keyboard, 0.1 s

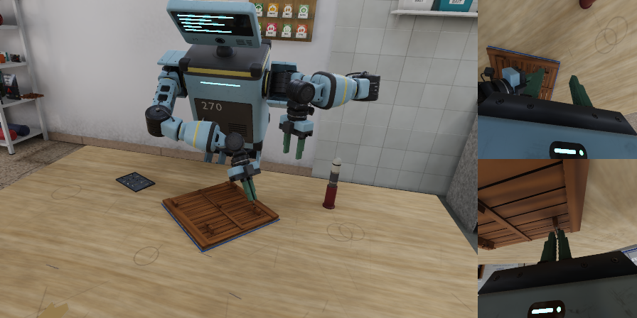R 73 579 955, 33 82 -47, 82 -1 57, 6. L 201 402 965, 0 100 -1, 58 0 -82, 50. Base. Camera 646, 2 41 91, 100 -4 0

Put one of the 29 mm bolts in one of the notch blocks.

R> f2 x6
